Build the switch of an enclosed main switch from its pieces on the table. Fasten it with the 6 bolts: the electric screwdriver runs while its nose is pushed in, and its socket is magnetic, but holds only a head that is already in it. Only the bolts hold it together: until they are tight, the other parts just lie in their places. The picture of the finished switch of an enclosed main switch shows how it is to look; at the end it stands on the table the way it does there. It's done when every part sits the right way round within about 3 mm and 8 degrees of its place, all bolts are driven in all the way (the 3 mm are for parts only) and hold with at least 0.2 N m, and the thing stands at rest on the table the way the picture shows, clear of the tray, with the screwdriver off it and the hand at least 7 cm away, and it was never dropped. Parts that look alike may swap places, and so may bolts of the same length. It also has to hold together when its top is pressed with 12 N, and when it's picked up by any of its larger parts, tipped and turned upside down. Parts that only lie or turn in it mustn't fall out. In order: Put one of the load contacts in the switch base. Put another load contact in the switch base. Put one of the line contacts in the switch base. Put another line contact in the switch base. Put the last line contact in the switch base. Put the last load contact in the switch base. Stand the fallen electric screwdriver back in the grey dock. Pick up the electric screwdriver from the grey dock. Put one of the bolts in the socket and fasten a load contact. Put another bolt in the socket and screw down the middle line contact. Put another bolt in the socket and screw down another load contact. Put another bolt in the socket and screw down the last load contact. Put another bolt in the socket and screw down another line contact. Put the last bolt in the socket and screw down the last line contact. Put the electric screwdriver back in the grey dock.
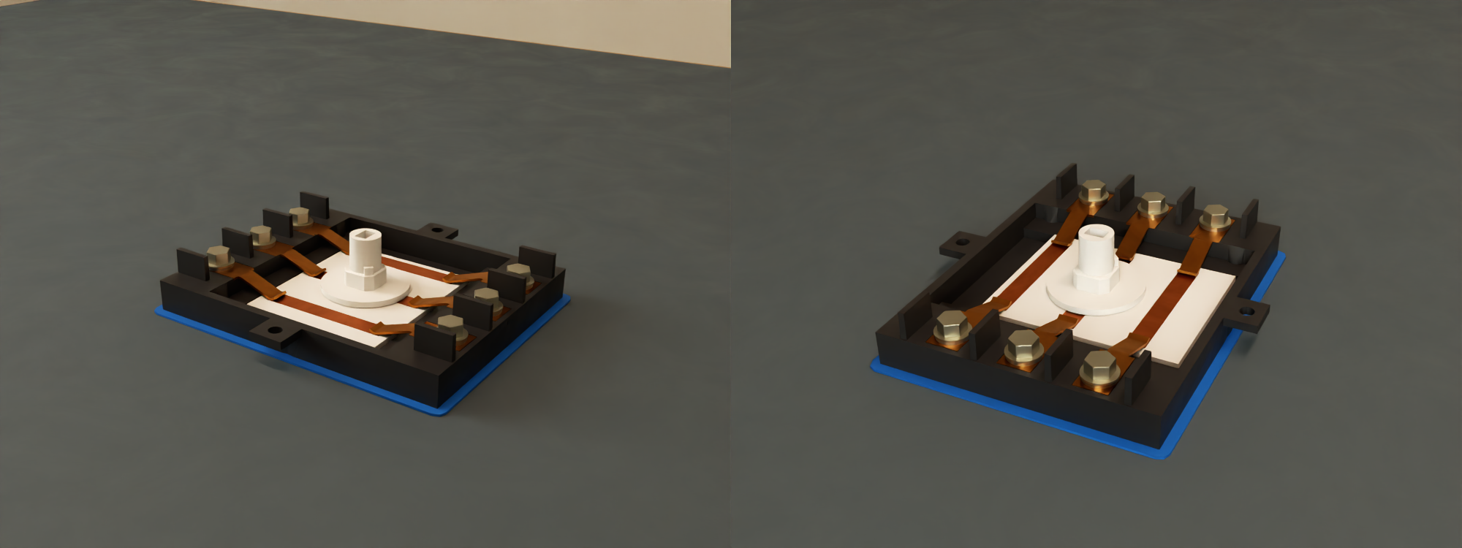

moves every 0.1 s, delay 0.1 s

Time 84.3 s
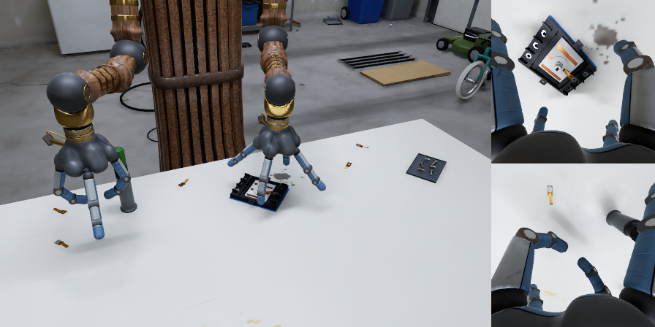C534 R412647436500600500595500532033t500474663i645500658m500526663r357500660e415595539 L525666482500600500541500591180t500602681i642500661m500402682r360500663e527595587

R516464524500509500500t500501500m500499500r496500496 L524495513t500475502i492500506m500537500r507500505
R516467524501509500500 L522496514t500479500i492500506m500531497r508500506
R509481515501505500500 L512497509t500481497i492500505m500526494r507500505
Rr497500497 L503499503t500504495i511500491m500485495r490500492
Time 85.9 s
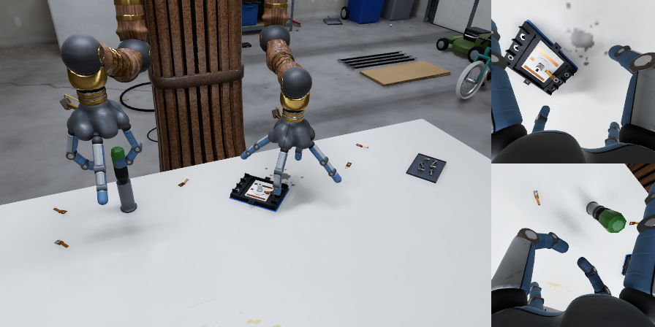C534 R418633445500600500598500520031t500475663i646500658m500525663r362500664e417595544 L535665487500600500541500591171t500596679i646500658m500405679r354500657e528596591

Rr495500496
hold
Re505499499
Rr495500496
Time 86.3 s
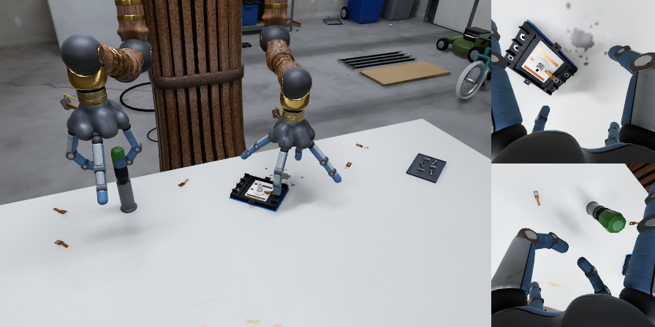C534 R418633445500600500598500520031t500475663i646500658m500525663r359500662e419595544 L535665487500600500541500591171t500596679i646500658m500405679r354500657e528596591

Rr496500496
Re506500498
Rr496500496
Rr497500497e508500498
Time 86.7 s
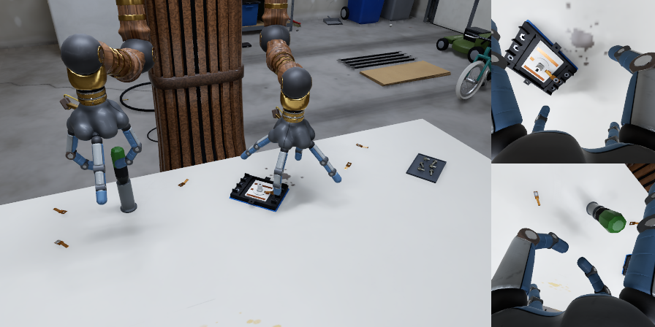C534 R418633445500600500598500520031t500475663i646500658m500525663r358500661e420595544 L535665487500600500541500591171t500596679i646500658m500405679r354500657e528596591

Rr497500497
Re508499498
Rr497500497
Rr497500497e509499498
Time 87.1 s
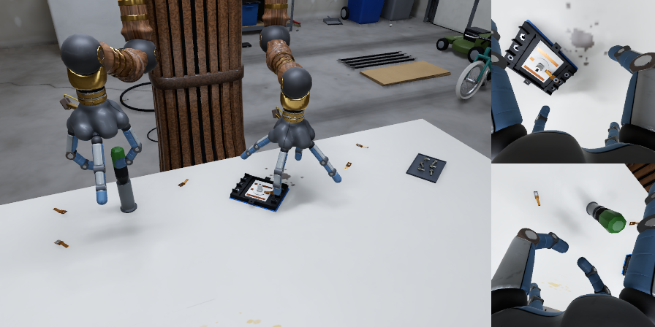C534 R418633445500600500598500520031t500475663i646500658m500525663r360500662e422595544 L535665487500600500541500591171t500596679i646500658m500405679r354500657e528596591

Rr497500497
Rr494500494e512498498
Rr493500494e515498498
Re515498498
